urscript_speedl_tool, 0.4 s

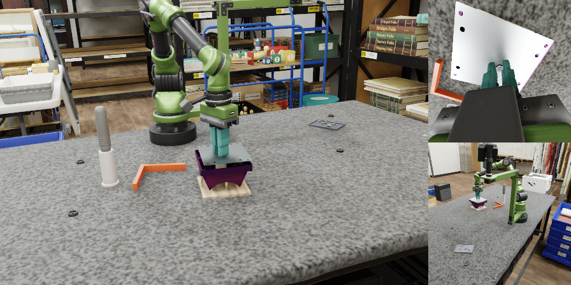R 1 361 950, 1 100 1, 63 0 -78, 12. Camera 467, -1 34 94, 100 4 0

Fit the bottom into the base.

speedl(in_tool([-0.001, 0.000, 0.012, 0.00, 0.00, 0.00]), a=5)
rq_move(255)
